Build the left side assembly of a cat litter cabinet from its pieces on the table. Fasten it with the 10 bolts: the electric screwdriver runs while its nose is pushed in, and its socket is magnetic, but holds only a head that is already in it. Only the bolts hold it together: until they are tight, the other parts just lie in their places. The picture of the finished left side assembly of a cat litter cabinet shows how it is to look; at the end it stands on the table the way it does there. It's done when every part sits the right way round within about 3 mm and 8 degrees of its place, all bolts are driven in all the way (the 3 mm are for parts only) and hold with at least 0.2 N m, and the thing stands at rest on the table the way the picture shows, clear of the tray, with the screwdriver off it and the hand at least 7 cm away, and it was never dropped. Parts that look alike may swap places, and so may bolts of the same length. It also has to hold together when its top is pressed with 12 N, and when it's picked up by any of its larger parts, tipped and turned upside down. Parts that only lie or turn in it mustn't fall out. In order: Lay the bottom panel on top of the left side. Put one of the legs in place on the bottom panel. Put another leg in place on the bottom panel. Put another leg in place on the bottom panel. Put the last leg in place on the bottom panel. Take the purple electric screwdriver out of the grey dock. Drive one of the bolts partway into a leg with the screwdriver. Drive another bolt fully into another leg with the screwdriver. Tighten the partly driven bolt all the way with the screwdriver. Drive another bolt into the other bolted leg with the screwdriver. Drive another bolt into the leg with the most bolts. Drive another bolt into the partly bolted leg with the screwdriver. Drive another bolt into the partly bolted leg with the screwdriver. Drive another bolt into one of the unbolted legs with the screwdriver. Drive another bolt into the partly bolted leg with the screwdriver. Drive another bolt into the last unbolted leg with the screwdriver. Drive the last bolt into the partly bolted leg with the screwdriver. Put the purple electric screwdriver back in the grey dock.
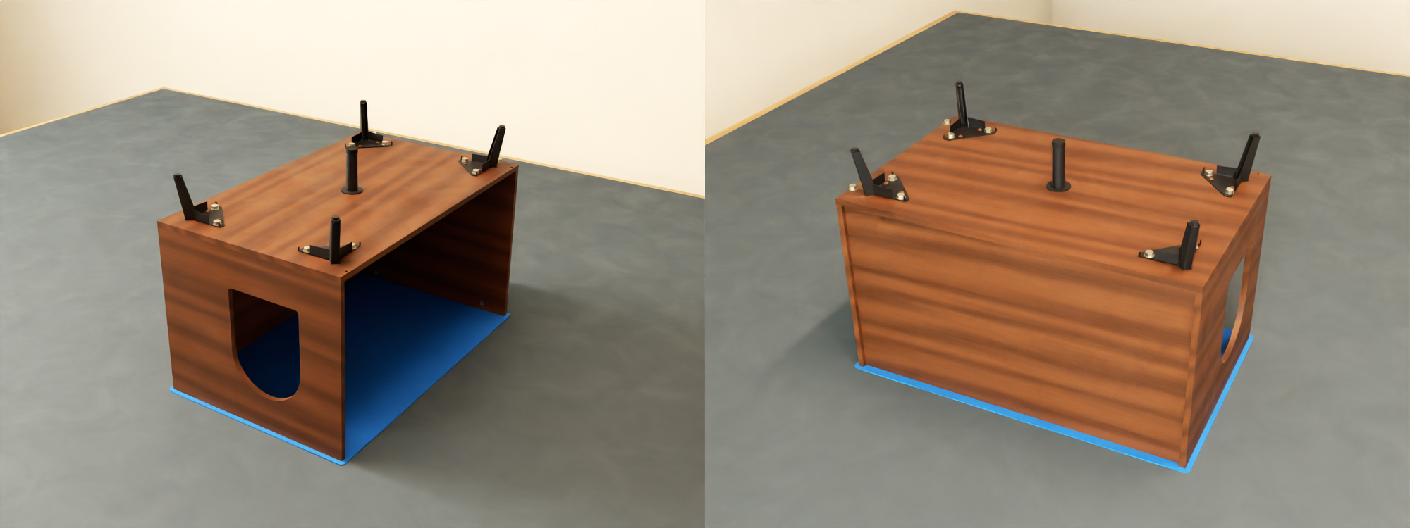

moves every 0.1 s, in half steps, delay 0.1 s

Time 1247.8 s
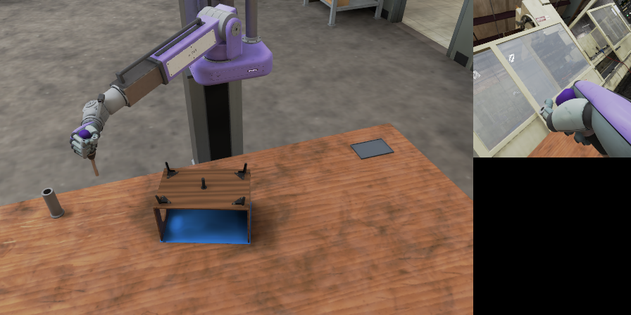C539 R392668470566510426430474434000t536565602i519531573m506529574r492526569l480527568e392670544

R394498508490518495500i501500494
R396496510490518495500
R396498512488518497500
R402498511488516497500
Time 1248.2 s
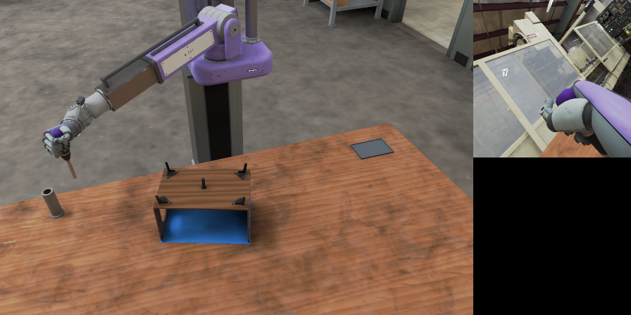C539 R369668471557502418421472445000t536565602i519532574m506529574r492526569l480527568e378674545

R408498509488516497500i500499493
R418498509490516497500l502500485
R432502508492514496500
R446506507494510496500
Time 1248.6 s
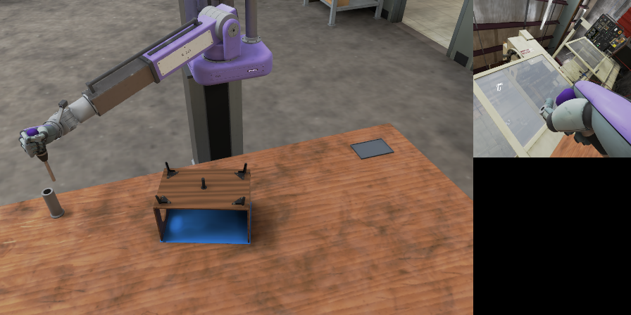C539 R350668473548493413415470456000t536565602i519532573m506529574r492526569l480527568e366678544

R462512506494508498500
R476518505
R490522503
R498516502m500501499
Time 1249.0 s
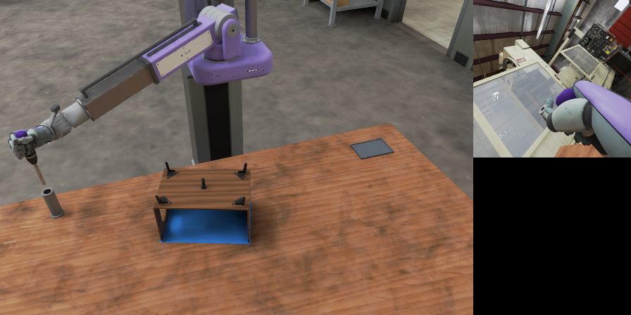C539 R342671474544489411413469461000t536565602i519532573m506529574r492526569l480527568e362684544

R502506502
Ri501499494
hold
R504498500502500500500m500500499
Rl503501485
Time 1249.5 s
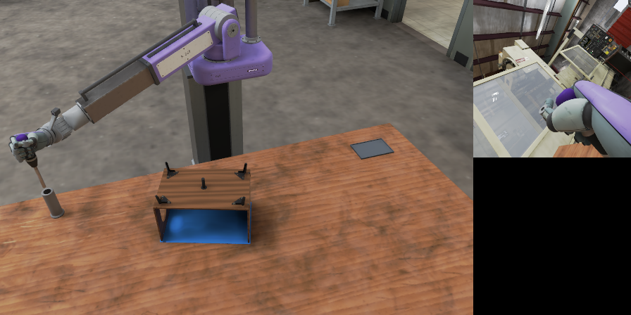C539 R342673474544489411413470461000t536565602i519532573m506529574r492526569l480527568e362685544

R502496502t498503498
hold
R502496502
Rm500499499
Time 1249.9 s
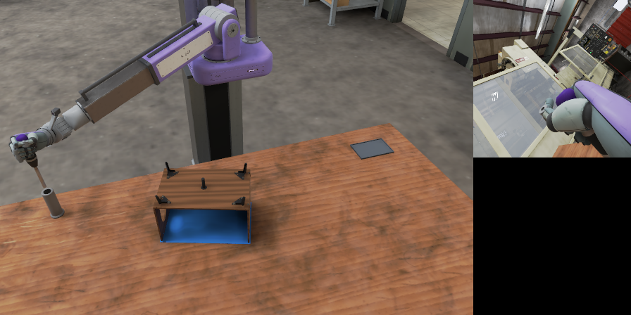C539 R342673474544489411413470461000t536566601i519532573m505529574r492526569l480527568e362684544

R502496500500500500500
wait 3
Rt498502499
Rl502500485
hold
hold
Rm500500499r500503484
hold
hold
Ri502499494
hold
hold
R502500502l503501485
R502504502t498503499
R502506500i501499494
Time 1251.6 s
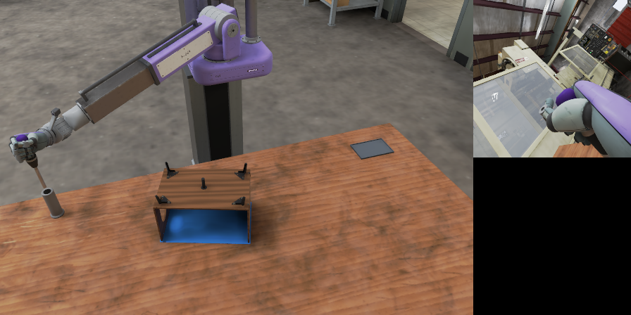C539 R341674474544488411413470461000t536565601i519531574m505529574r492526569l480527568e362685544

R502506500
R502510502
R502514502m500501499
R502518500
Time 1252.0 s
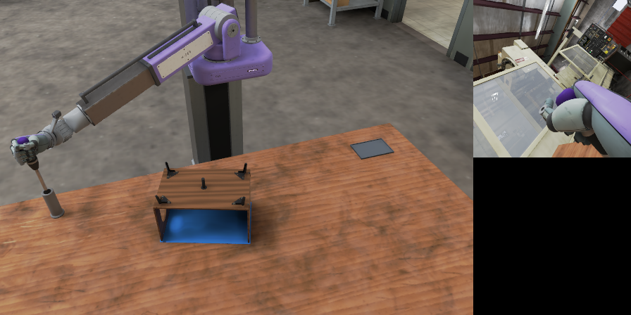C539 R341677474544488411413470461000t536565602i519531574m505529574r492526569l480527568e362688544

R502520500
R502530500
R504540502m500500499
R504548502i500499493
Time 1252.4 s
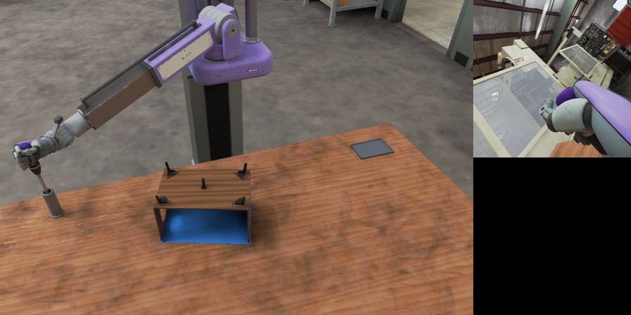C539 R341684474544488411413470461000t536565602i519531574m505529574r492526569l480527568e362694544

R502550502
R500552502
R500550500m500499499l502500485
R502540500
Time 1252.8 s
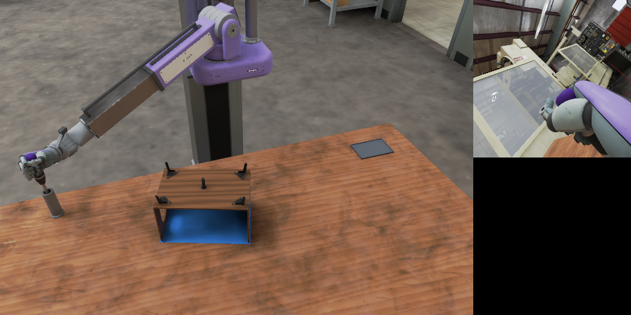C539 R341695474544488411413470461000t536565602i519531573m505529574r492526569l480527568e362704543

R504526500
R504516500
R502514502
R502512502
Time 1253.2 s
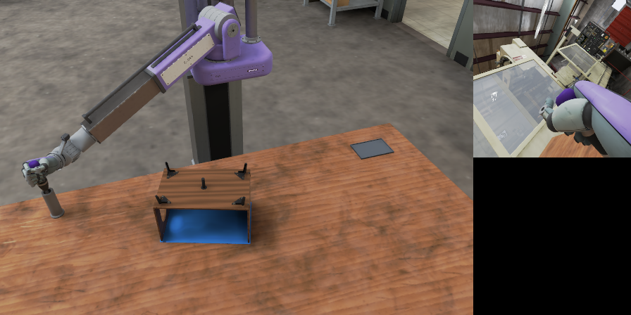C539 R342700474544488411413470461000t536565602i519531573m505529574r492526569l480527568e361708543

R502508502
R502506500i501499494
R502504500
R502504500
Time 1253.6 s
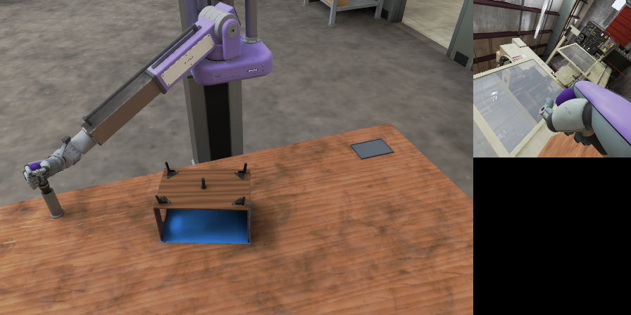C539 R341702474544488411413470461000t536565602i519531574m505529574r492526569l480527568e361710543

R502504502
R502506502
R502506502
R502504500
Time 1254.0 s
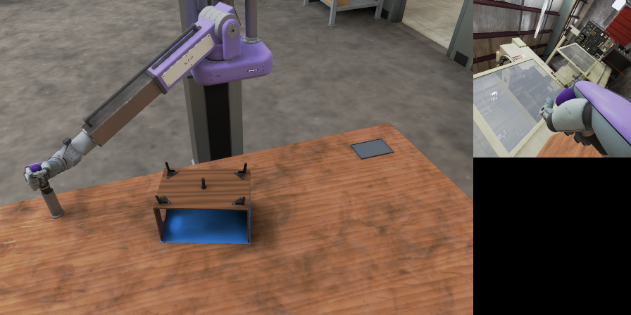C539 R342704474544488411413470461000t536565602i519531574m505529574r492526569l480527568e361712543

Rr499503484l503501485
Rm501500499
Ri502498494
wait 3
Rm499501499r500503484
R502500500t498499501i500500503m499500500r500500499l501500499
Rt497488509i501506523m499502509r500501503l501501499
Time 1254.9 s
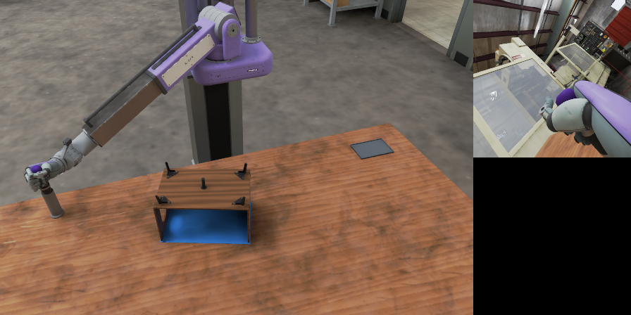C539 R342704474543489411413470461000t536565602i519531574m505529574r492526570l480527569e362712543

R502498500t493467519i502530543m499518533r499505523l500504509
R502498500498500500500t485442520i505560544m499547547r496537548l496520528
Rt482440512i504567526m498564538r494563547l492551534
Rt489456503i500546505m497553519r497572527l491564521
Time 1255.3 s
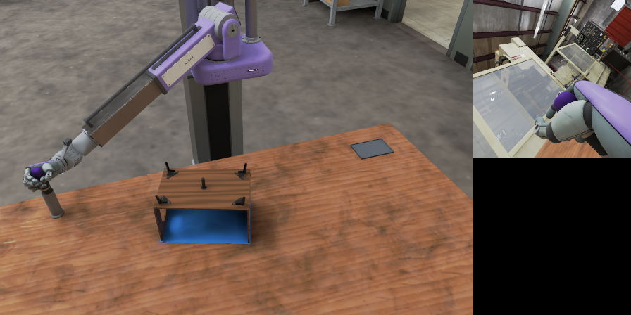C539 R342704474543488411413470462046t524514625i523582622m503568620r488554616l476546597e362712543

R502498500t491476498i498521497m501529504r500543506l496554502
Rt495490498i498507498m501516499r501518498l500529493
Rm501511499r500509497l501511495
Rm500508499l501504498
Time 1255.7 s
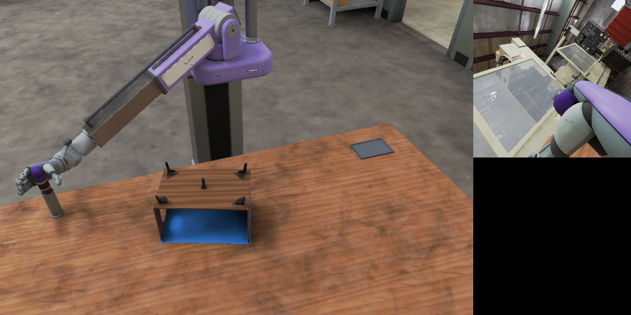C539 R341704474543488411413470462093t515491622i521603619m504602623r488600621l472599600e362712543

Rr500506498l500502499
Rl501500500
Rl500501500
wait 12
R500498502
R497500510
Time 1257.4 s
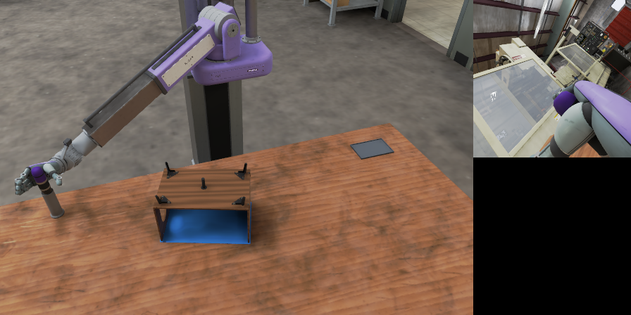C539 R342704474543488411413470462093t515490622i521603619m504605623r487606619l472602598e361712543

R493500518500500498500
R491502523
R488502529
R480504541
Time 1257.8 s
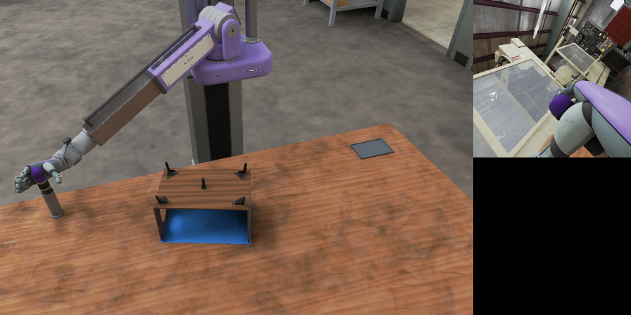C539 R340705477543488411412471462093t515490622i521603619m504605623r487606619l472602598e360713547

R475504553
R473504560
R473504558
R473504556
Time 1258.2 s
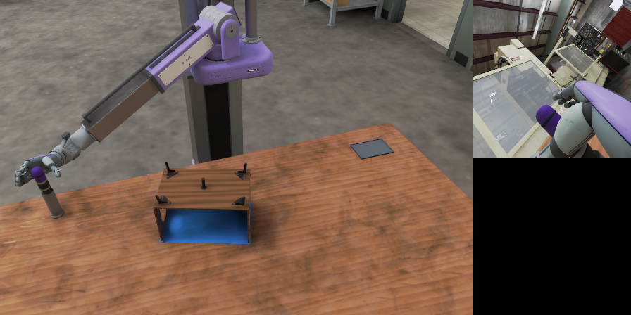C539 R334706488543488411412471462093t515490622i521603619m504605623r487606619l472602598e355714557

R479502547
R489500527
hold
hold
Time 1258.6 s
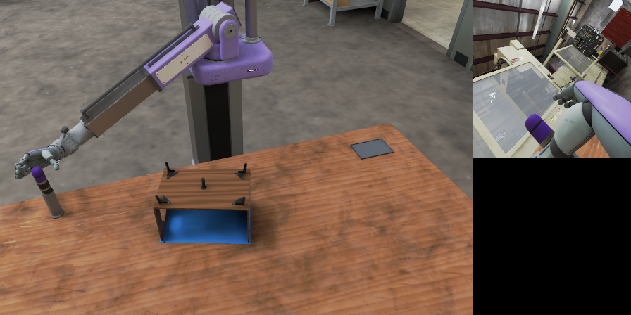C539 R331707496543488411412471462093t515490622i521603619m504605623r487606619l472602598e352714563

hold
hold
hold
hold
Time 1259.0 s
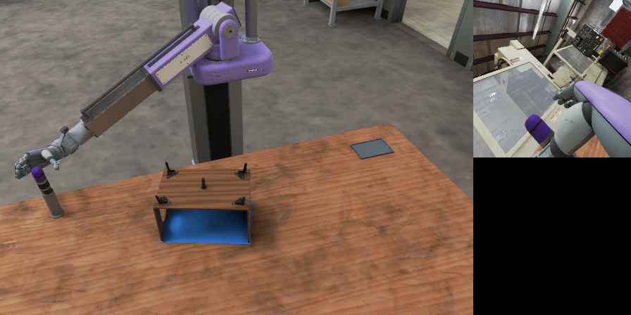C539 R331707496543488411412471462093t515490622i521603619m504605623r487606619l472602598e352714562

hold
hold
hold
hold
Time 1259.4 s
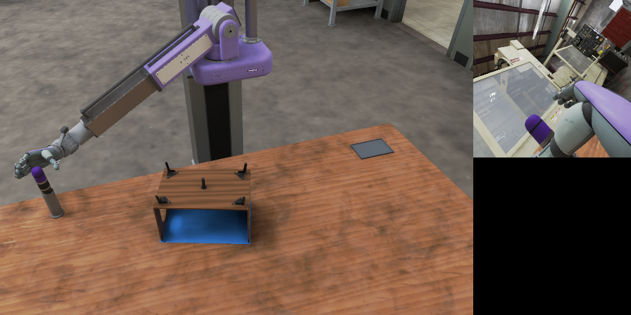C539 R331707496543488411412471462093t515490622i521603619m504605623r487606619l472602598e352714563

done
